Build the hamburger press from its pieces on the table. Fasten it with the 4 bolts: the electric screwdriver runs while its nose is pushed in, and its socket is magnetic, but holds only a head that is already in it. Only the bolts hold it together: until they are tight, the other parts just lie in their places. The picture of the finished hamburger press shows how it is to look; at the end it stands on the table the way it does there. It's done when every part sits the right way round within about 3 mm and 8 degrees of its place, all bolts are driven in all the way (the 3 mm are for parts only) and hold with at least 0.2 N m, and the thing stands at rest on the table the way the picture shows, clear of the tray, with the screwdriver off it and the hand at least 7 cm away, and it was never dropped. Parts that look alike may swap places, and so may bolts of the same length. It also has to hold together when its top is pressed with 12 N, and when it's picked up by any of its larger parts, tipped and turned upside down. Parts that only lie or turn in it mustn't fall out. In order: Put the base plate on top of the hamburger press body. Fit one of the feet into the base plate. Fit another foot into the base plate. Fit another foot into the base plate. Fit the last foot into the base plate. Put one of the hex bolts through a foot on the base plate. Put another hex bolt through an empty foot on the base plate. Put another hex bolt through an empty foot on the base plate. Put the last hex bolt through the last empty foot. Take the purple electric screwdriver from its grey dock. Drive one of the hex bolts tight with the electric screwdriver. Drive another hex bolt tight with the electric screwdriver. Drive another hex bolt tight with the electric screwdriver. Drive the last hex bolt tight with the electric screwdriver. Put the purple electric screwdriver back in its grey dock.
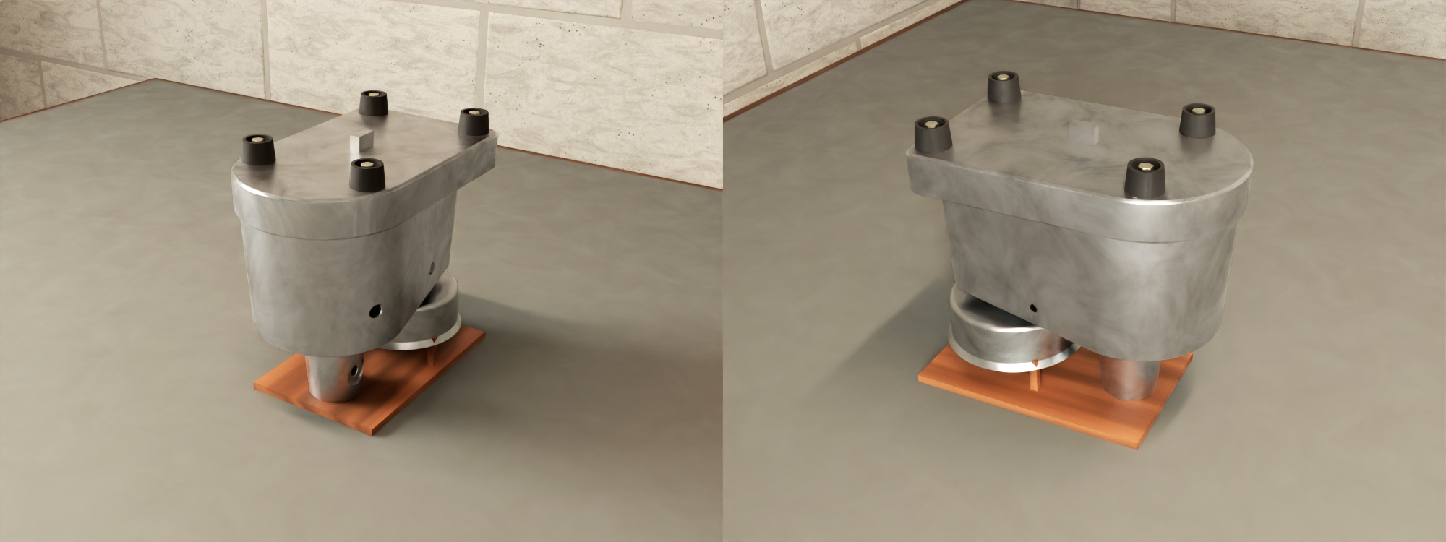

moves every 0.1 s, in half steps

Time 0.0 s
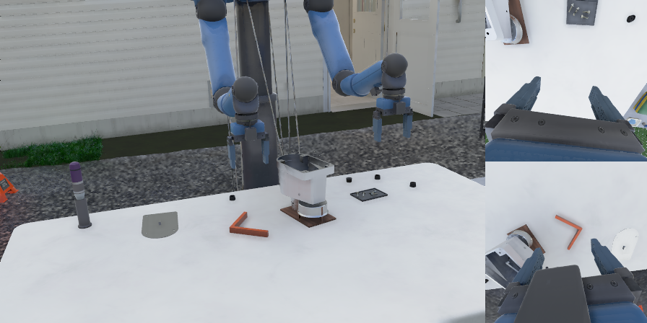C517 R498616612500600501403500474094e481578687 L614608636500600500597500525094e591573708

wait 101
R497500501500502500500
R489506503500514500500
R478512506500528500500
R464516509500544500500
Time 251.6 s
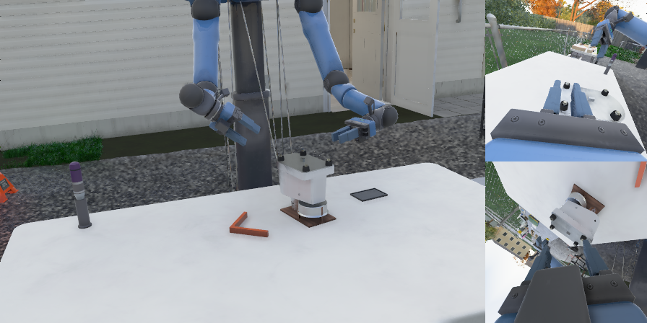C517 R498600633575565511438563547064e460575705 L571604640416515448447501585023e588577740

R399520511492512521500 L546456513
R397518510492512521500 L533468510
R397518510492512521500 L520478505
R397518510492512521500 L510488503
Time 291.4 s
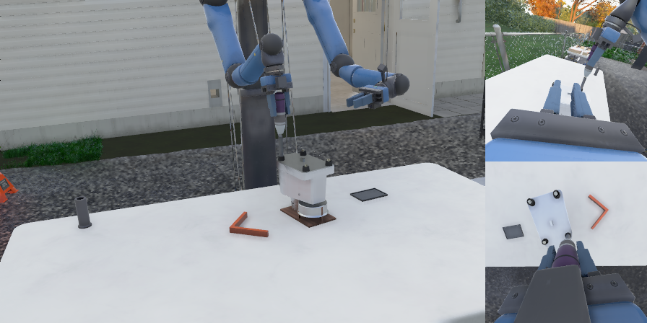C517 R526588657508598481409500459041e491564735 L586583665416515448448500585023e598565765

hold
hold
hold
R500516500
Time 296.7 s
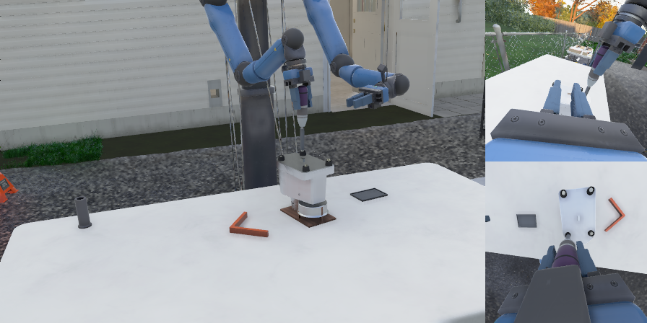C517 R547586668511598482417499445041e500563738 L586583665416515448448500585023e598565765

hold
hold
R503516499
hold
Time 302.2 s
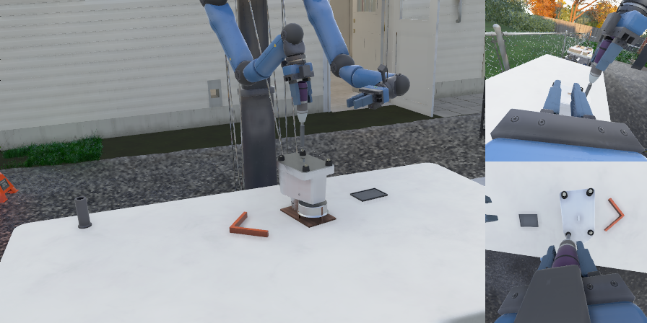C517 R547582668511598483417500444041e500562737 L586583665416515448448500585023e598565765

R496516502
R499520502
R499520502
R499520502
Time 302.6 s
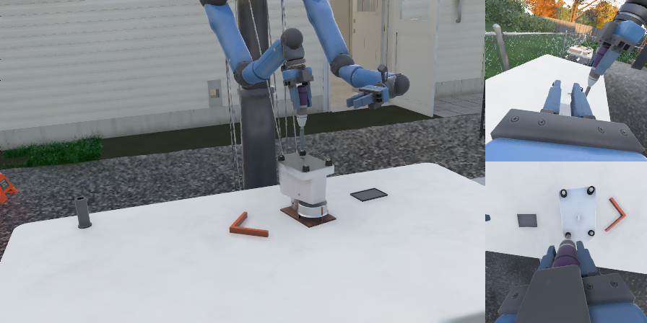C517 R546586668511598483417500444041e499563738 L586583665416515448448500585023e598565765

hold
hold
R500514500
R500516500
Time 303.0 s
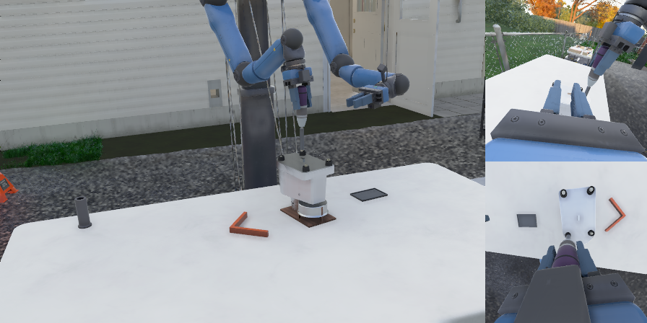C517 R546586668511598483417500444041e499563738 L586583665416515448448500585023e598565765

hold
hold
R502516501
R503516499
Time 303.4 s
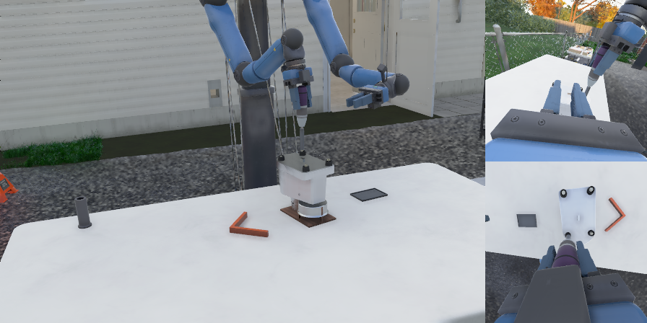C517 R546586668511598482417499445041e500563738 L586583665416515448448501585023e598565765

R503516499
R503516499
R504516500
R504514500
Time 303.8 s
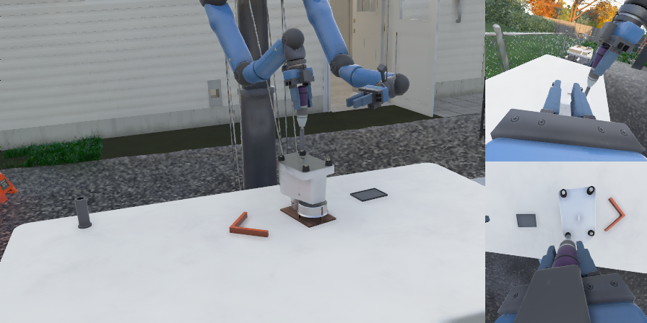C517 R547586668510598483417499445041e500563738 L586583665416515448448501585023e598565765

hold
R503514499
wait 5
R503512499
R503502499
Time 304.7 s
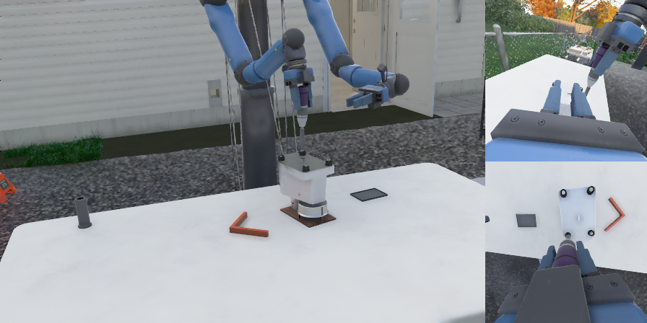C517 R547586668510598483417499445041e500563738 L586583665416515448448500585023e598565765

R503490499
R503480502
R502474501
R500474500
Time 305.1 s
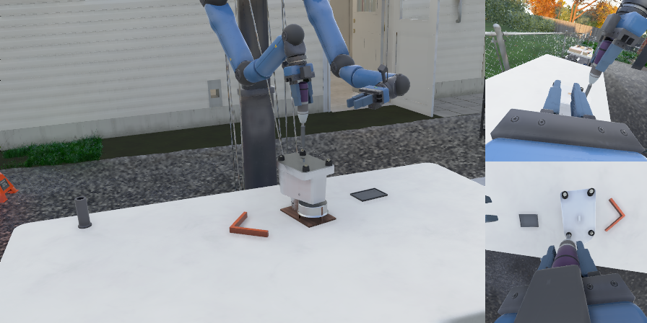C517 R547582668511598483417500445041e501562737 L586583664416515448448500585023e598565765

R498480499
hold
R500494500
hold
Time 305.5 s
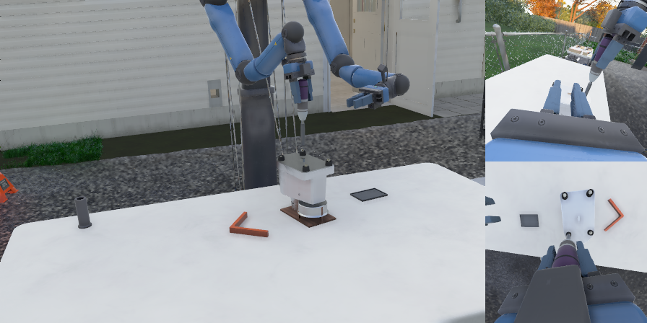C517 R547580668511598483417500444041e501561736 L586583665416515448448500585023e598565765

hold
hold
hold
hold
hold
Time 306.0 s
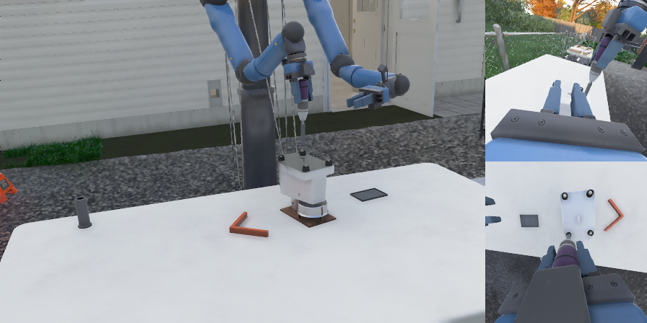C517 R547580668511598483417500444041e501561736 L586583665416515448448500585023e598565765

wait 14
R499496502
hold
hold
hold
hold
hold
hold
R498502503
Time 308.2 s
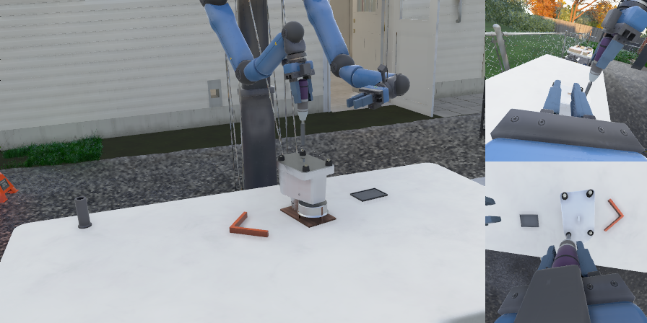C517 R547580668511598483417500444041e501561736 L586583665416515448448500585023e598565765

R495508504
R494514503
R496520502
R498522503
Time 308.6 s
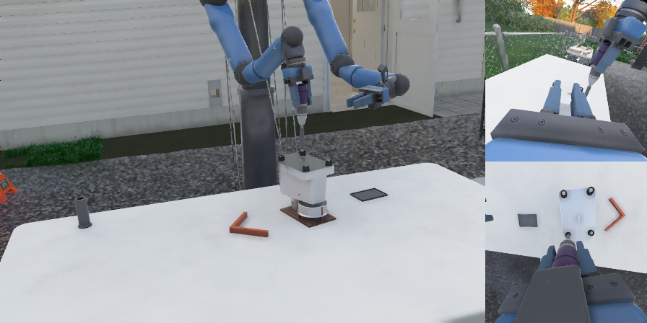C517 R546585668511598483417500444041e500563737 L586583665416515448448500585023e598565765

R499520502
R499520502
R500518500
R500516500
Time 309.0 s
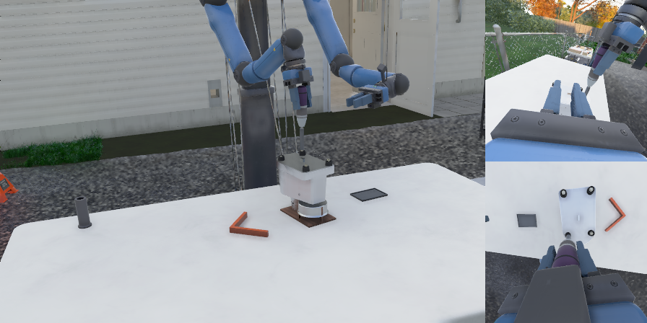C517 R546586668511598483417500445041e499563738 L586583665416515448448501585023e598565765

hold
hold
hold
hold
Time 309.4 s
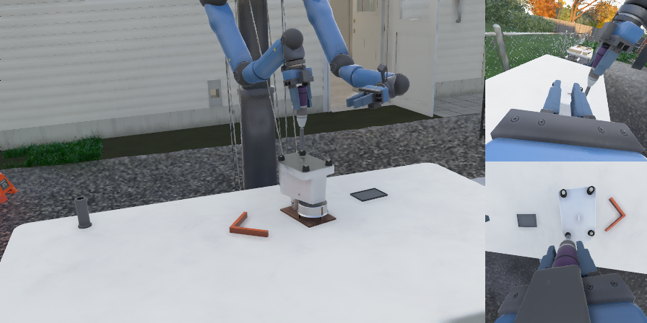C517 R546586668511598483417500445041e500563738 L586583665416515448448500585023e598565765

R502518501
R503516499
R503516499
R503516499
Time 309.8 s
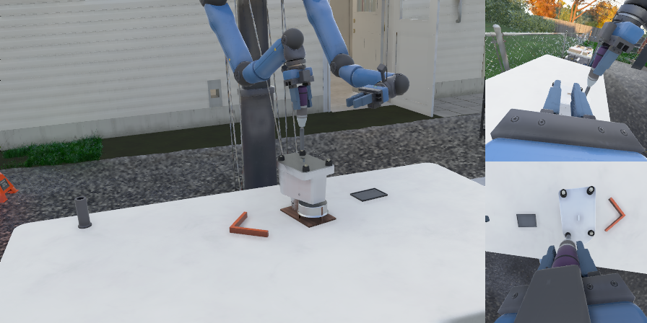C517 R547586668511598483417499445041e500563738 L586583665416515448448501585023e598565765

R504516500
hold
hold
hold
R503516499
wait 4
R503514499
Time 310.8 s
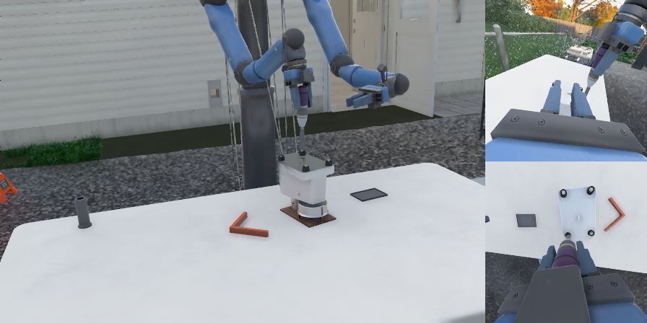C517 R547586668510598483417499445041e500563738 L586583665416515448448501585023e598565765

R503504499
R503492499
R503482499
R502476501
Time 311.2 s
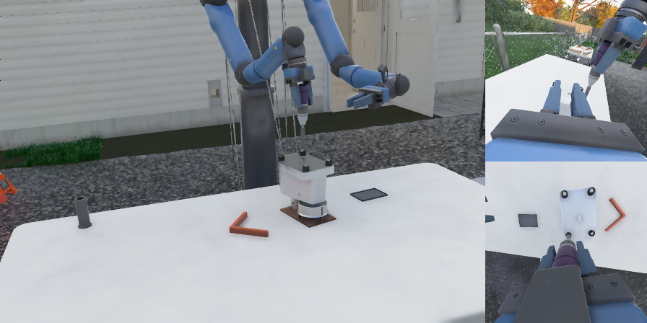C517 R547584668511598484417500444041e500563737 L586583664416515448448500585023e598565765

R500474500
R498480499
R497488501
hold
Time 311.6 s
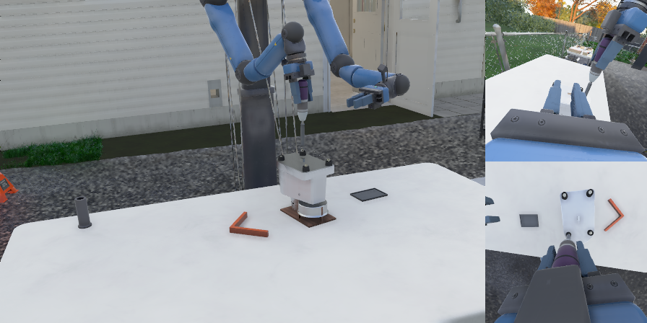C517 R547581668511598483417500444041e501561736 L586583665416515448448500585023e598565765

hold
hold
hold
hold
hold
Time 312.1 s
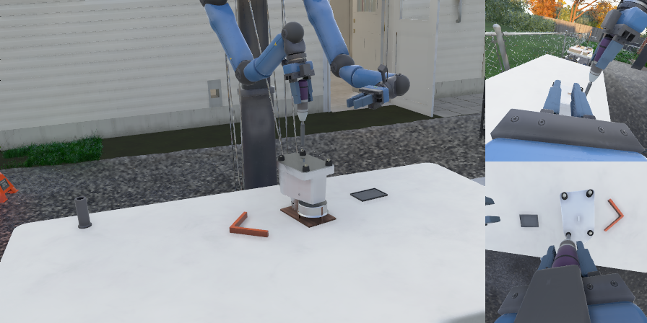C517 R547581668511598483417500444041e501561736 L586583665416515448448500585023e598565765

hold
hold
hold
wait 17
R498502503
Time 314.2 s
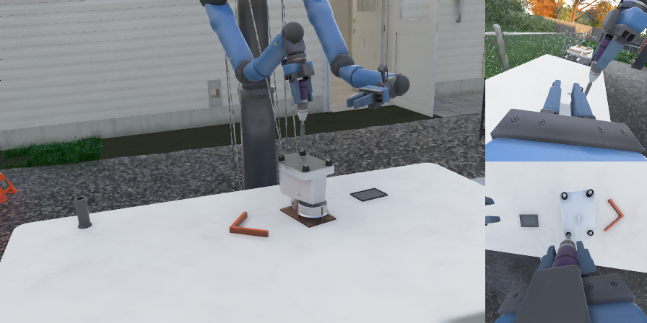C517 R547581668511598483417500444041e501561736 L586583665416515448448500585023e598565765

R497510505
R497516505
R498518503
R499520502
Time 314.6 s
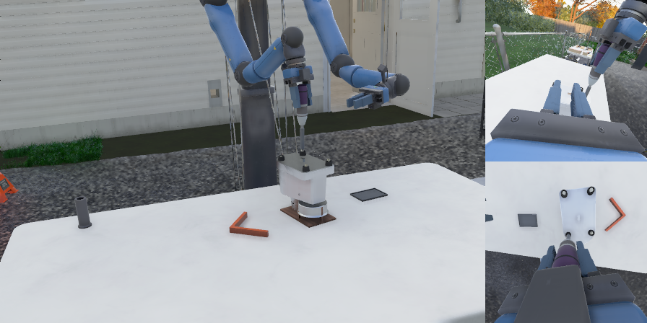C517 R547585668511598483417500445041e500563737 L586583665416515448448500585023e598565765

R500520500
R499520502
hold
hold
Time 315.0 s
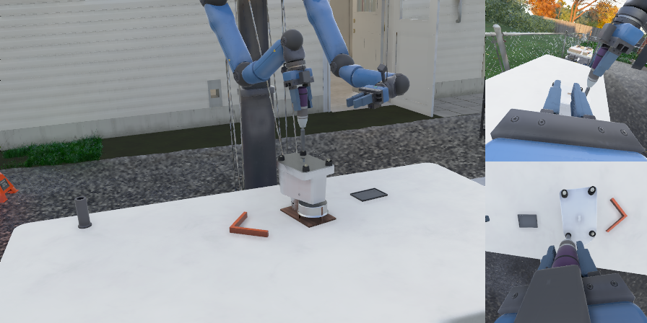C517 R547587668512598483417500444041e499564738 L586583665416515448448500585023e598565765

R498510499
R498512499
R497514501
hold
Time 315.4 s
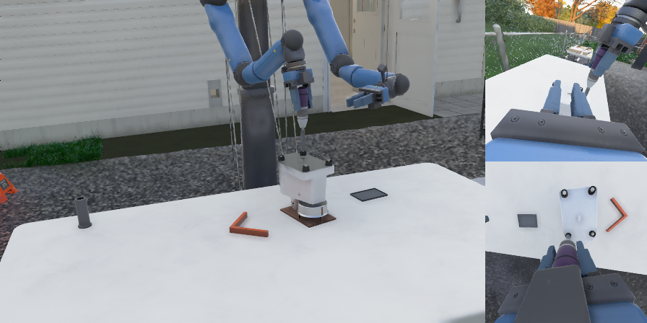C517 R547587668512598483417501444041e499563738 L586583665416515448448500585023e598565765

R499514502
R500514500
R501516498
hold
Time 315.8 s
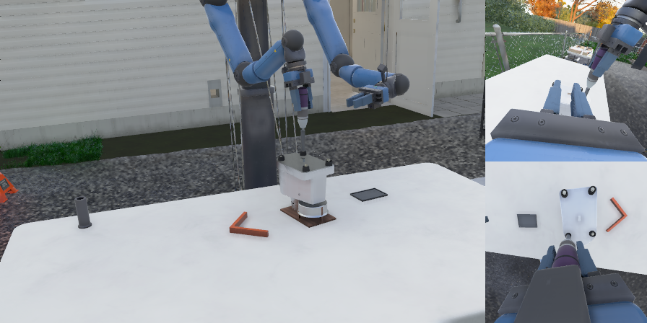C517 R547587668512598483417500444041e500563738 L586583665416515448448500585023e598565765

R502514501
R502514501
hold
R500514500
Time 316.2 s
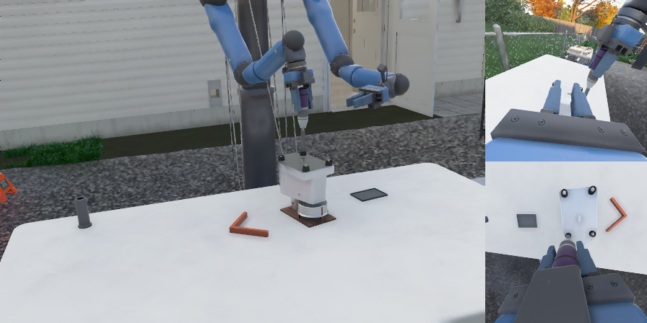C517 R547587668511598483417500445041e500563738 L586583665416515448448500585023e598565765

hold
hold
hold
hold
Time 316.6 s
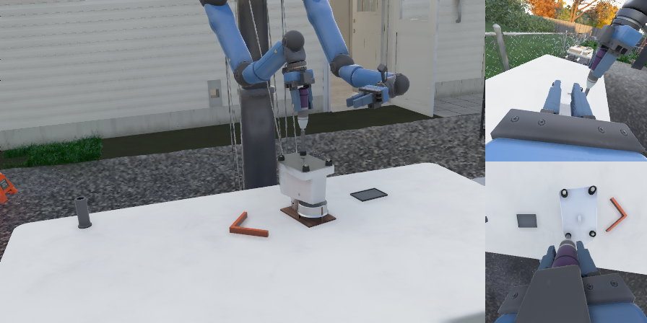C517 R547588668511598483417500445041e500563738 L586583665416515448448500585023e598565765

R500514500
hold
R500516500
hold
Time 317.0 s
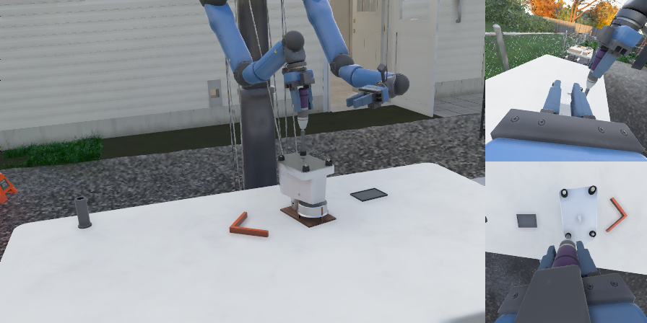C517 R547588668511598483417500444041e500563738 L586583665416515448448501585023e598565765

R502518501
hold
R500518500
hold
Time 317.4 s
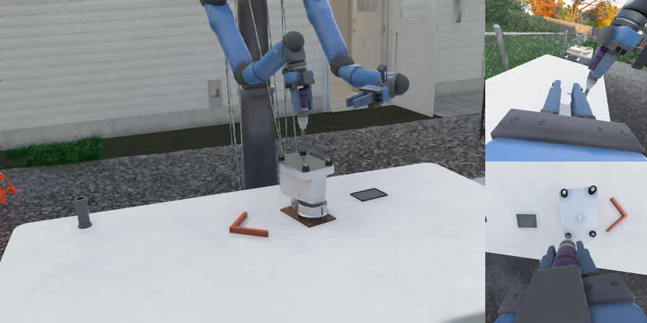C517 R547588668511598483417500445041e500564738 L586583665416515448448501585023e598565765

hold
hold
R500518500
hold
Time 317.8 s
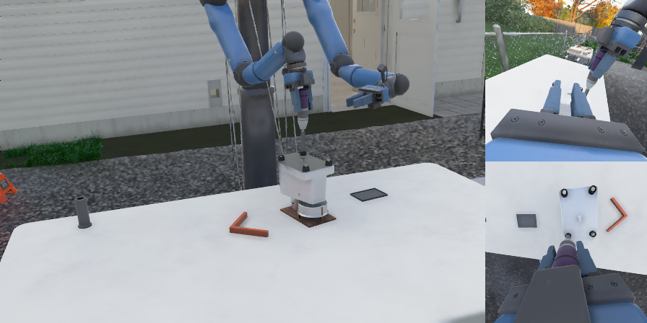C517 R547588668511598483417500444041e499564738 L586583665416515448448501585023e598565765

hold
hold
hold
hold
